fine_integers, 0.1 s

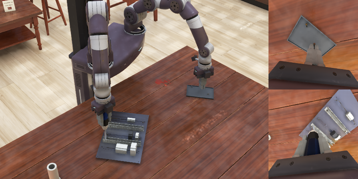R 248 -466 147, 0 -1 -100, 32 95 0, 33. L 522 95 46, 6 -6 -100, 70 72 0, 2. Base. Camera 860 -1362 1218, -35 68 -64, 89 46 1
24811,-46565,14726,5105,30966,-81,3252,52228,9471,4626,11550,28344,-505,182,0,0,0

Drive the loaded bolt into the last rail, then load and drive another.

24775,-46542,14882,5114,31019,-78,42,52233,9468,4616,11549,28341,-507,0,-4,12,6
